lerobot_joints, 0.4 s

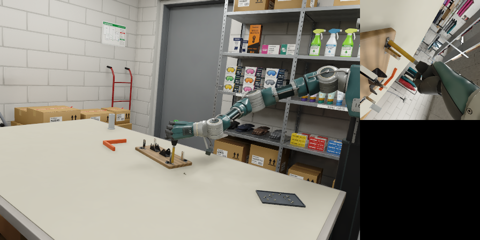R joints 35 62 -50 65 -17 -60 17, 535 -699 141, -19 -97 -13, 98 -18 -10, 0, tips 35 64 103, 20 38 67, 6 37 67, -9 33 63, -22 31 60. Torso joints 701. Base. Camera 1483 64 420, -79 -58 -18, -60 79 9
{"j1.pos": 35.4, "j2.pos": 61.6, "j3.pos": -50.3, "j4.pos": 64.7, "j5.pos": -16.8, "j6.pos": -59.5, "j7.pos": 16.8, "grip.pos": 0, "thumb_x.pos": 34.9, "thumb_y.pos": 64.1, "thumb_z.pos": 102.5, "index_x.pos": 20.0, "index_y.pos": 38.0, "index_z.pos": 67.2, "middle_x.pos": 5.9, "middle_y.pos": 36.5, "middle_z.pos": 67.3, "ring_x.pos": -9.3, "ring_y.pos": 33.0, "ring_z.pos": 62.6, "little_x.pos": -22.2, "little_y.pos": 31.5, "little_z.pos": 59.8, "t1.pos": 700.9, "forward.pos": 0.0, "left.pos": 0.0, "turn_left.pos": 0.0}

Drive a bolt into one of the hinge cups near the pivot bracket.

{"j1.pos": 35.4, "j2.pos": 61.9, "j3.pos": -50.5, "j4.pos": 65.3, "j5.pos": -16.8, "j6.pos": -60.0, "j7.pos": 15.8, "grip.pos": 0, "thumb_x.pos": 34.4, "thumb_y.pos": 65.4, "thumb_z.pos": 101.7, "index_x.pos": 20.2, "index_y.pos": 46.1, "index_z.pos": 56.3, "middle_x.pos": 4.9, "middle_y.pos": 44.5, "middle_z.pos": 60.3, "ring_x.pos": -10.6, "ring_y.pos": 43.1, "ring_z.pos": 53.8, "little_x.pos": -21.9, "little_y.pos": 40.4, "little_z.pos": 48.6, "t1.pos": 700.6, "forward.pos": 0.0, "left.pos": 0.0, "turn_left.pos": 0.0}
